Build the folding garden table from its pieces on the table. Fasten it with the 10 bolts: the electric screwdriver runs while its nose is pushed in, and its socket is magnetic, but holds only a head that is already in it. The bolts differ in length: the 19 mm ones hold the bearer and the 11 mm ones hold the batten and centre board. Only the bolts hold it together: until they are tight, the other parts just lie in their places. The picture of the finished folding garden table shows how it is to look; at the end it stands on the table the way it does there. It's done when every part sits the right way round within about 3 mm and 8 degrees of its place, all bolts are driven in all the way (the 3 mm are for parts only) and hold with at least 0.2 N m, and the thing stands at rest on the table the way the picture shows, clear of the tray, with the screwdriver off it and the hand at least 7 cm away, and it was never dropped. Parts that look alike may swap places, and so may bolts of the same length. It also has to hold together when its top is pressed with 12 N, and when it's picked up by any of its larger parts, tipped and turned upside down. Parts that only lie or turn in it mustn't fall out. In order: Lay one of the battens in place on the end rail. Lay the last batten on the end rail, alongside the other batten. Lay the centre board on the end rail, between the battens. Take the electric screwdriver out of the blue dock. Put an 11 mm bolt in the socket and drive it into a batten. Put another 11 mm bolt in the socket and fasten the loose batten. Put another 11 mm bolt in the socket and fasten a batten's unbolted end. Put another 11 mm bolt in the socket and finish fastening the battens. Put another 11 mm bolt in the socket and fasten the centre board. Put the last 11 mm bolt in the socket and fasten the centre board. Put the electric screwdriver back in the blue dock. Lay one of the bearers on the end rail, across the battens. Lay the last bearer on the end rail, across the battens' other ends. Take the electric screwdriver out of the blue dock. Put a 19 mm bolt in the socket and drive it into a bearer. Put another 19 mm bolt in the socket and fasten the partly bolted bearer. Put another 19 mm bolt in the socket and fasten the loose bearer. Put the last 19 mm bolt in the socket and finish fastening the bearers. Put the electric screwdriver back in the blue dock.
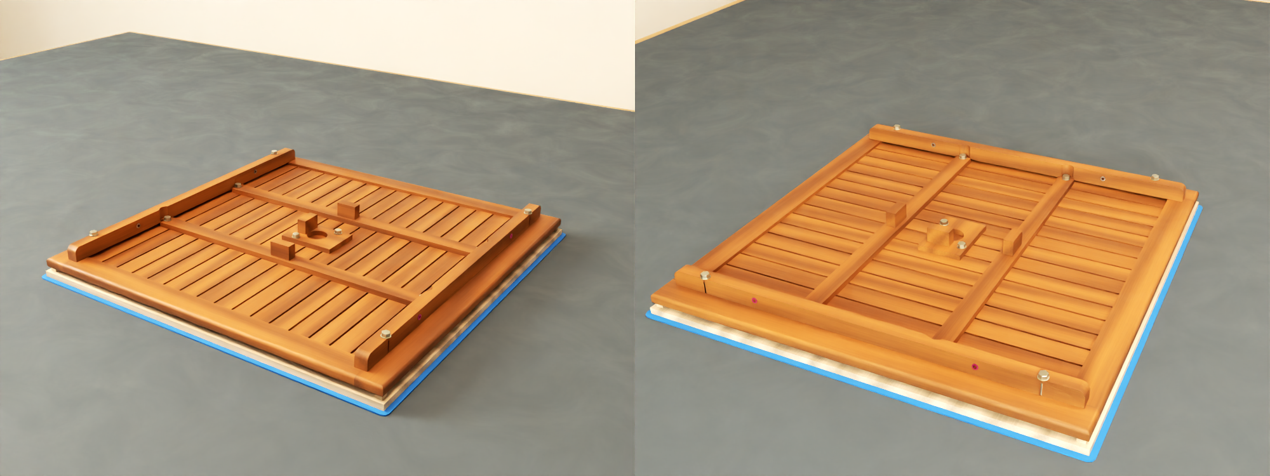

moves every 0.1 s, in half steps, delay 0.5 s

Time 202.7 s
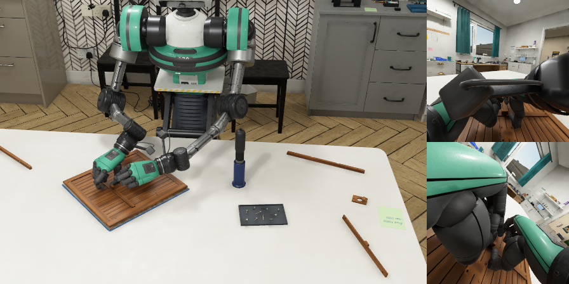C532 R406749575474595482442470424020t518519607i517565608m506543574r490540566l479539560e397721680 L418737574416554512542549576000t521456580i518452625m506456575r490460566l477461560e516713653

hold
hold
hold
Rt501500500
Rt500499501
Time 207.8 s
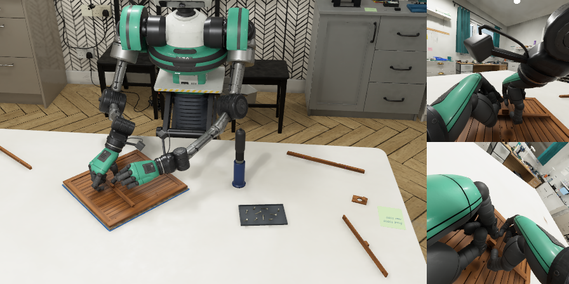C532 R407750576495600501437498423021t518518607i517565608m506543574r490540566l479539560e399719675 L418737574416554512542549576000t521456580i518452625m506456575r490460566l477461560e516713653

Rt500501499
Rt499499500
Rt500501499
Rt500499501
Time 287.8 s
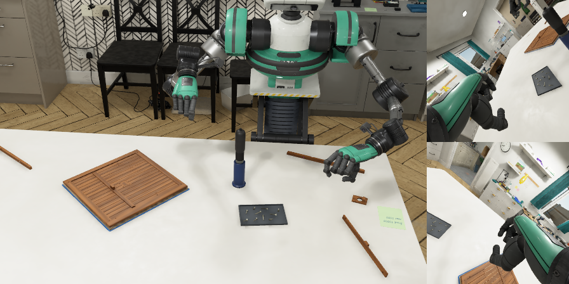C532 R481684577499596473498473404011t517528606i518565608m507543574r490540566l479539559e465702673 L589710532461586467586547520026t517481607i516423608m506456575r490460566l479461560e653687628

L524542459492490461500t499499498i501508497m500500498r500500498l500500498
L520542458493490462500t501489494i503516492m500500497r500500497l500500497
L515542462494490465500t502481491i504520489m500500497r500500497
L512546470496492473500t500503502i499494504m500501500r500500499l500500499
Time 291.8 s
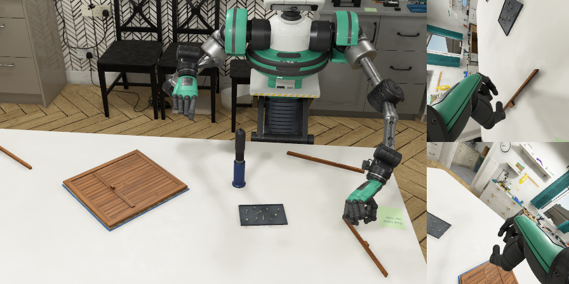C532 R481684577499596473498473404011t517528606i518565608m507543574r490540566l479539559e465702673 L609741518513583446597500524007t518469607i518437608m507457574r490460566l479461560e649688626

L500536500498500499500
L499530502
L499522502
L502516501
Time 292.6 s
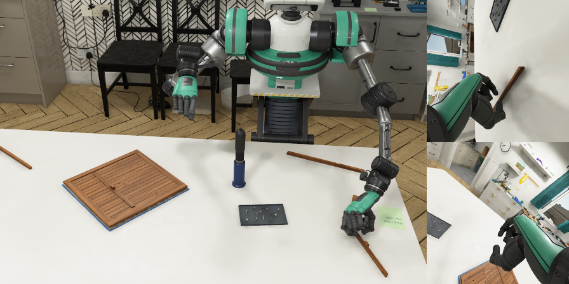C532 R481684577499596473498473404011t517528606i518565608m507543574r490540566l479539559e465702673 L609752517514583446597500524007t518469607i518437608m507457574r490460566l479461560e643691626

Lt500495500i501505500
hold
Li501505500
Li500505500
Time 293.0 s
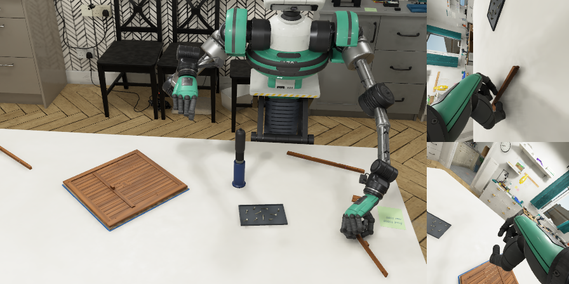C532 R481684577499596473498473404011t517528606i518565608m507543574r490540566l479539559e464702673 L609754517514583446597500524007t518469607i518437608m507457574r490460566l479461560e641692626

Li500505500
Lt500499500i501505500
Lt500497500i501504500
Lt500501499i500501499
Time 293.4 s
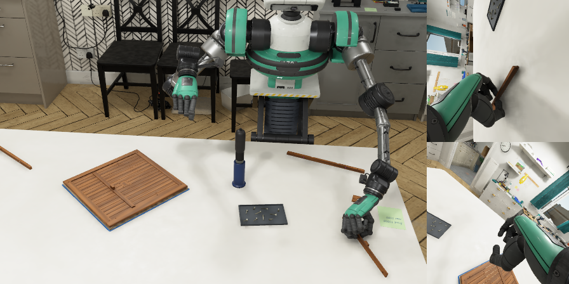C532 R481684577499596473498473404011t517528606i518565608m507543574r490540566l479539559e465702673 L609754517514583446597500524000t518464607i519441608m507457574r490460566l479461560e642692626

Lt500497497i500503497m500500499r500500499l500500499
Lt501494495i501507495m500500497r500500497l500500497
Lt501491495i502508495l501500497
Lt501492496m500500497r500500497
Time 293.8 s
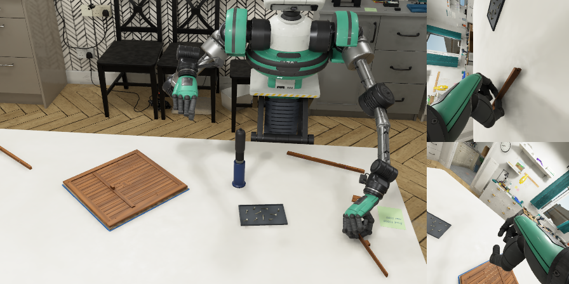C532 R481684577499596473498473404011t517528606i518565608m507543574r490540566l479539559e465702673 L609754517514583446597500524000t518463607i519447608m507457574r490460566l479461560e642692626

Li501508496m500500497r500500497l501499497
Lt501492496m500500497
Lm500500497r500500497l500500498
L502506501500500500500t502491496m500500497r500499497l500500498
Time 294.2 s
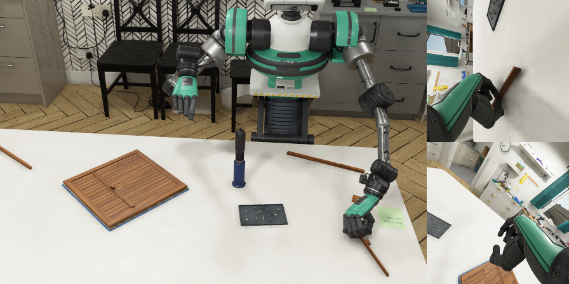C532 R481684577499596473498473404011t517528606i518565608m507543574r490540566l479539559e465702673 L609754517514583446597500524000t518463605i519448607m507457573r490460564l479461558e642692626

Lm500500497l500500498
Lm500500497r500499498
Lt503491495i496507495m500500497r500499498l500499499
Lm500499498
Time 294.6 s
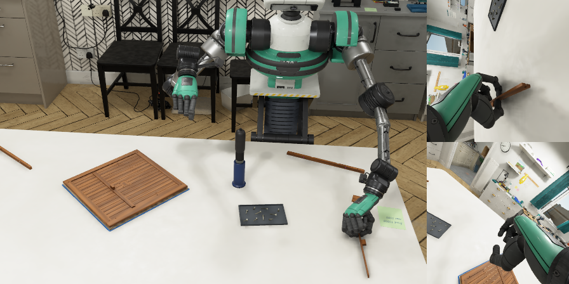C532 R481684577499596472498472404011t517528606i518565608m507543574r490540566l479539559e465702673 L608753517513583445597500525000t517463606i525450607m507457569r490460560l480460554e642692626

Lt504491495i497507495r499499499l500499499
Lm500499499r499499499
Ll500499499
Lt504492496i501507496r500499499
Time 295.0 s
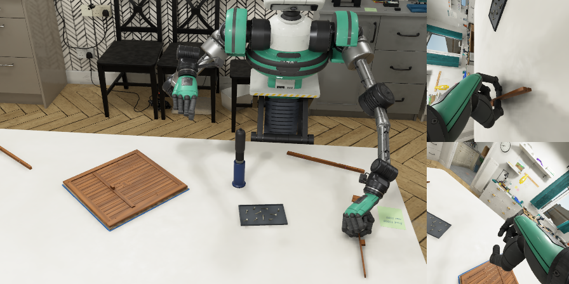C532 R481684577499596473498473404011t517528606i518565608m507543574r490540566l479539559e464702673 L608753517513583445597501525000t517462606i524450607m507456565r490459558l479460552e642692626

hold
Li500508495
Li497508494
Lt502491495
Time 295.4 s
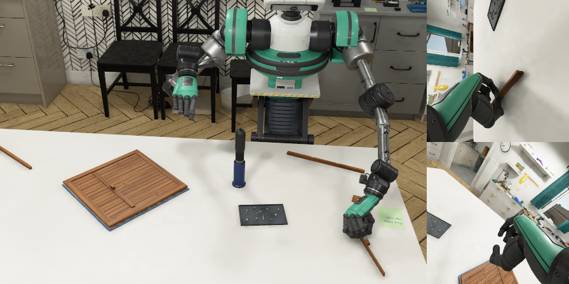C532 R481684577499596473498473404011t517528606i518565608m507543574r490540566l479539559e465702673 L609754517513583446597501525000t517462606i520448608m507455563r490458556l479459551e642692626

Li500507495
hold
hold
L500496500
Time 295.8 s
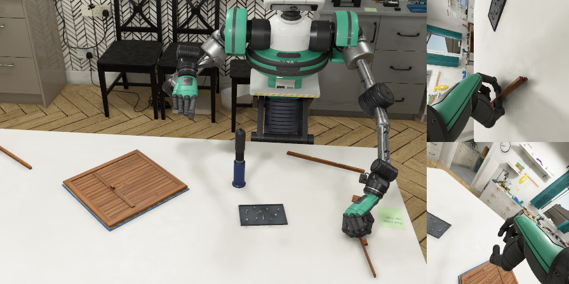C532 R481684577499596472498472404011t517528606i518565608m507543574r490540566l479539559e465702673 L608754517513583445597501525000t519463606i523449607m507455563r490457556l478458551e642692626

R504496498499504497500 L500488500
R510492495499512494500 L500478500
R518488490498520492500 L500462500
R525484487498526489500 L499450502502498501500
R528480487497532486500 L498444506502492504500e540484504
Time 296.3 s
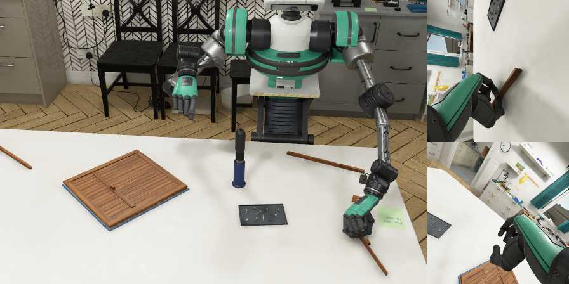C532 R481684577499596473498473404011t517528606i518565608m507543574r490540566l479539559e464702673 L609754517513583446597500525000t519462606i520448608m507455563r490457556l478458551e642692626

R529478485495534485500 L494444513502486508500
R530478486494532484500 L491446521503478514500
R532478487491532485500 L488448526505472518500
R535476487490532486500 L487448527505468522500
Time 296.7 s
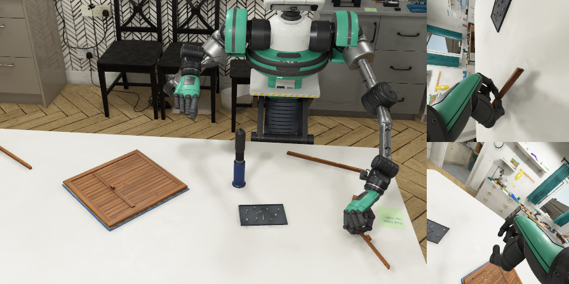C532 R484682576501596472488472405011t517528606i518565608m507543574r490540566l479539559e466702671 L609749517514583445597500525000t519462606i520448608m507455563r490457556l478458551e644691626

R535476487488530485500 L484446528502466523500
R534478488486528484500 L482446529502466523500
R534482491484528485500 L477442528501468524500
R533480493481528485500 L473440530501470527500
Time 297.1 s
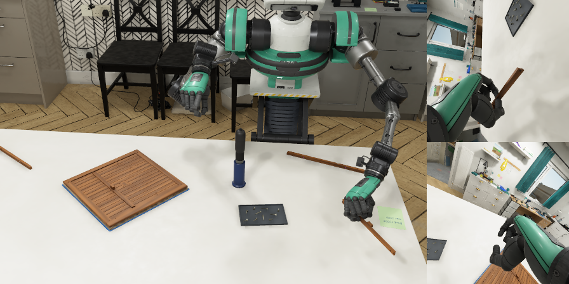C532 R490678573504595468464471411011t517528606i518565608m507543574r490540566l479539559e470702663 L607738520514585449593506536000t519462606i520448608m507455563r490457556l478458551e653689628

R534484496479526484500 L468440532500472529500
R535484497479524484500 L463434531500474529500
R536488500479522484500 L458430532499476531500
R535490501478522483500 L449426534498480532500
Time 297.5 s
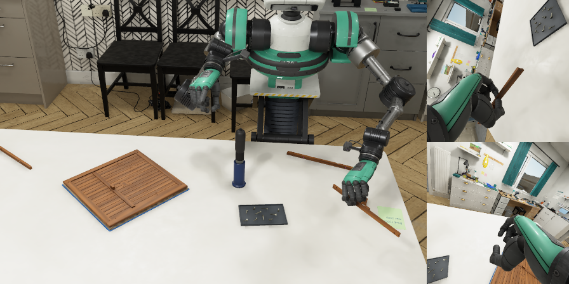C532 R496674570507591460446470422011t517528606i518565608m507543574r490540566l479539559e477702657 L604729525513587452583517554000t519462606i520448608m507455563r490457556l478458551e661689632

R533494505476520482500 L444428535500482533500e488510500
R534492506475518484500 L439428535503486535500
R534492506475518484500 L435428534506490535500
R533494507473518483500 L433430533509494537500
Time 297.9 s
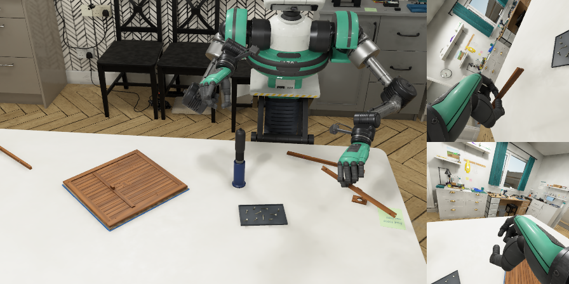C532 R504670568508583445427467440011t517528606i518565608m507543574r490540566l479539559e483704653 L597715532504589454563533570000t519462606i520448608m507455563r490457556l478458551e664691635

R533496507473516480500 L432432532512496536500
R532498509471514482500 L433438530515498536500
R532500513471512482500e520520517 L434444529519500534500
R532500516471512482500 L439448525520502532500
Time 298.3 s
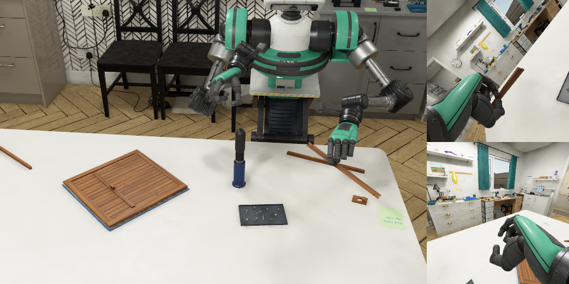C532 R511668568508571430416467456011t517528606i518565608m507543574r490540566l479539559e489707653 L585700539487588454545546576000t519462606i520448608m507455563r490457556l478458551e662694636

R532502516471512482500 L442452524524504530500
R531504518473510480500 L444454523524504530500
R530502520471508479500 L445454522526504529500
R529502521470508480500 L445454522526502529500
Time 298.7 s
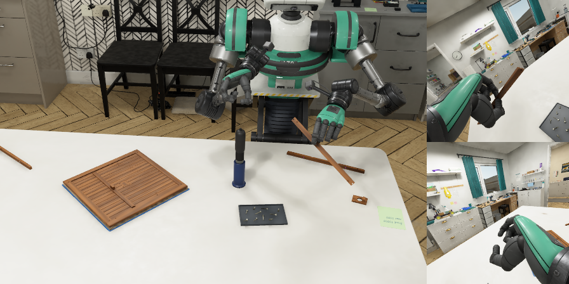C532 R516667569509558419409471470011t517528606i518565608m507543574r490540566l479539559e496712655 L572688545469586460532549581000t519462606i520448608m507455563r490457556l478458551e655695633

R528504523470508480500 L444456523528504527500
R526504526470506480500e511516524 L445460522530504524500
R527502525470506480500 L449462520531504522500i501508495
R524502515473506483500e497502505 L448466521534502522500e466476483
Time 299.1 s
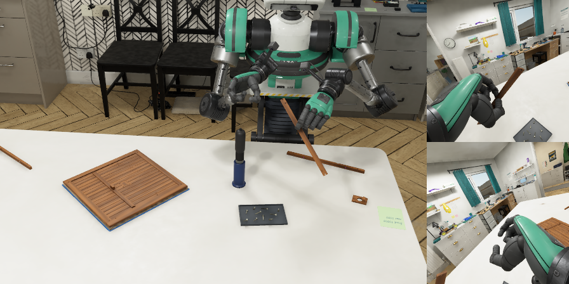C532 R524666573508537407403481484011t517528606i518565608m507543574r490540566l479539559e500716659 L558677551448582476523540588000t519462606i520448608m507455563r490457556l478458551e646695629

R519502500479504484500e489492491 L448468521532502523500e481466481
R511502479487502491500 L449468520531504522500e493458481
R507502464493500496500 L455472518529504518500
R504500464 L467478514522502514500e488478490
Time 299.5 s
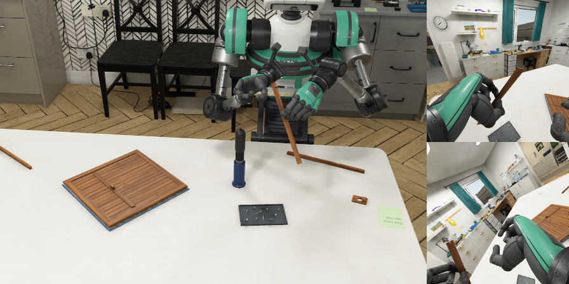C532 R529666577507515401401492492011t517528606i518565608m507543574r490540566l479539559e503720664 L547668556433574494520525595000t519462606i520448608m507455563r490457556l478458551e637693626

R502498475 L478486512515500510500t501492496
hold
hold
hold
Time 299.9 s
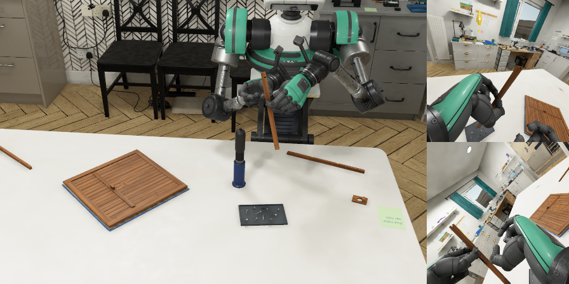C532 R532666576505502400400500495011t517528606i518565608m507543574r490540566l479539559e503720663 L536662561423563511519507598000t519463606i519448608m507455563r490457556l478458551e632686622

hold
R500500500
L500500500502502501500
hold
